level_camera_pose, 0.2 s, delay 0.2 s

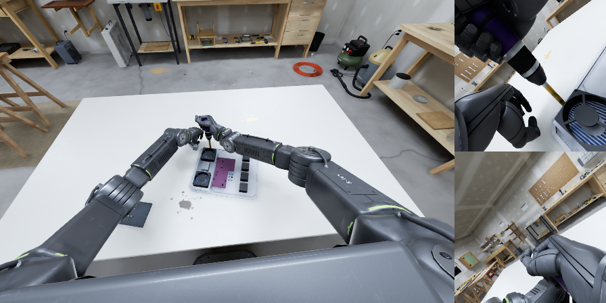R -144 496 516, -99 9 8, 8 -6 100, 0, tips 31 55 85, 17 32 58, 5 29 60, -7 24 58, -18 23 58. L -139 638 528, 7 98 16, -41 18 -90, 3, tips 15 -28 90, 15 -51 91, 5 -37 62, -8 -34 56, -18 -33 50. Base. Head -6 54. Camera 1453, 0 81 59, 100 0 0
R464624379401509508508494600000t500500500i500500500m500500500r500500500l500500500 L465659382507598516459518410003t500500500i500500500m500500500r500500500l500500500 B500500500 E500500

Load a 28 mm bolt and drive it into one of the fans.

R464625379401509508508494600000t498503499i500506488m500509484r498511487l499511479 Lt500500499i499500500
